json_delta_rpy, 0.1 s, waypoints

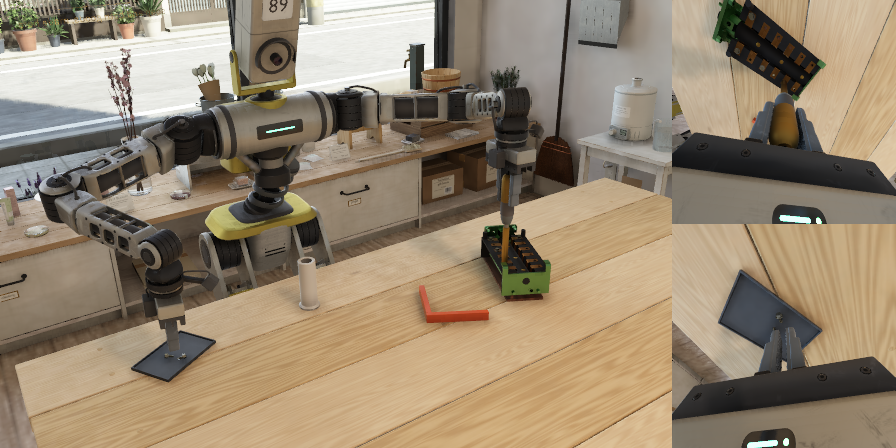R 385 -384 52, -8 -2 -100, 99 -14 -8, 8. L 513 349 226, 1 0 -100, 100 -10 1, 30. Base. Camera 1512 -602 760, -81 43 -40, 48 87 -5

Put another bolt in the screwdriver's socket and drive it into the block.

{"right": {"position": {"x": 0.2, "y": 0.3, "z": -1.0}, "rotation": {"roll": 0.0, "pitch": 0.1, "yaw": 0.0}, "grip": 0.08}, "left": {"position": {"x": 0.2, "y": 0.5, "z": -5.5}, "rotation": {"roll": 0.3, "pitch": 0.4, "yaw": -0.3}, "grip": 0.18}, "base": {"forward": 0.2, "left": 0.0, "turn_left": 0.0}}
